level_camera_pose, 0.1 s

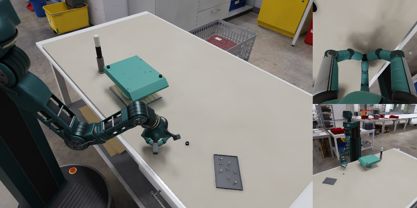R 3 799 621, 0 100 0, -88 0 -47, 11, tips 0 -15 135, 12 7 134, -11 7 134. Base. Camera 813, 0 67 74, 100 -1 0
R501700405500600500412500453011t500500500i500500500m500500500 B500500500

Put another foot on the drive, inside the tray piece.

R503696409500600500413500450000t500503498i493498496m507499496
